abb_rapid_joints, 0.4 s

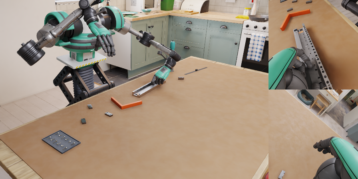R joints 70 58 -30 128 -114 106 -130, 445 -221 337, 0 0 -100, 100 0 0, 96, tips 15 -12 123, 21 106 124, 4 106 125, -13 107 122, -28 104 102. L joints 42 54 -44 87 100 -86 -60, 413 246 14, -34 2 -94, -8 100 5, 22, tips 17 -21 107, 17 -71 108, 6 -45 63, -10 -43 56, -22 -42 51. Torso joints 230. Base. Camera 1317 -1007 658, -60 69 -41, 75 66 1
T_ROB_R: MoveAbsJ [70.3,58.5,-30.2,128.3,-113.5,106.2,-130.1], vmax, fine, tool0;
T_ROB_R: g_MoveTo 96.0;
T_ROB_R: Set_thumb [15.0,-11.9,123.1];
T_ROB_R: Set_index [21.1,105.6,124.2];
T_ROB_R: Set_middle [4.0,106.2,125.3];
T_ROB_R: Set_ring [-12.5,106.7,121.6];
T_ROB_R: Set_little [-28.1,104.3,102.2];
T_ROB_L: MoveAbsJ [42.1,53.7,-44.2,86.9,99.7,-85.5,-60.0], vmax, fine, tool0;
T_ROB_L: g_MoveTo 21.6;
T_ROB_L: Set_thumb [17.0,-21.1,106.8];
T_ROB_L: Set_index [17.3,-70.8,108.0];
T_ROB_L: Set_middle [6.3,-44.6,63.0];
T_ROB_L: Set_ring [-9.9,-42.6,56.2];
T_ROB_L: Set_little [-22.2,-41.8,50.7];
Set_torso [230.0];
Set_base [0.0,0.0,0.0];

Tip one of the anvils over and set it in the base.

T_ROB_R: MoveAbsJ [70.3,58.4,-30.2,128.3,-113.5,106.2,-130.1], vmax, fine, tool0;
T_ROB_L: MoveAbsJ [42.1,53.6,-44.3,86.7,99.7,-85.5,-60.0], vmax, fine, tool0;
T_ROB_L: g_MoveTo 20.2;
T_ROB_L: Set_thumb [16.9,-20.1,106.9];
T_ROB_L: Set_index [17.2,-70.8,109.0];
T_ROB_L: Set_middle [6.3,-44.6,62.9];
T_ROB_L: Set_ring [-10.0,-42.8,56.2];
T_ROB_L: Set_little [-21.9,-41.8,50.6];
Set_base [0.0,-0.1,0.0];
